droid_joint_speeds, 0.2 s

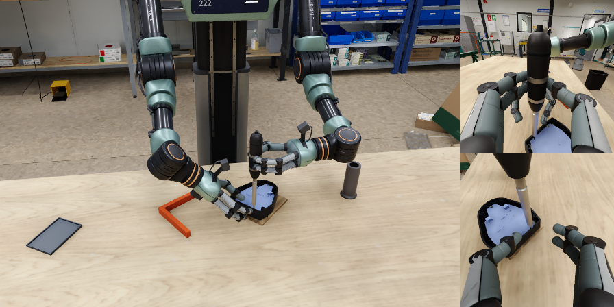R joints 29 -3 47 48 -80 -11, 549 -30 65, -1 77 -64, 100 1 0, 50, tips 0 -34 146, 12 33 147, -12 33 147. L joints 21 0 57 90 -85 -13, 536 7 194, 9 -100 -3, -100 -9 0, 24, tips 0 21 145, 12 -21 145, -12 -20 146. Torso joints 802. Base. Camera 1353 -178 720, -84 12 -52, 14 99 0

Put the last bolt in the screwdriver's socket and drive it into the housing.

[0.00, 0.00, 0.00, 0.00, 0.00, 0.00, 0.60, 0.000, 0.000, 0.000, 0.000, 0.000, 0.000, 0.000, 0.000, 0.000, 0.00, 0.00, 0.00, 0.00, 0.00, 0.00, 0.93, 0.000, 0.000, 0.000, 0.000, 0.000, 0.000, 0.000, 0.000, 0.000, 0.000, 0.000, 0.000, 0.00]
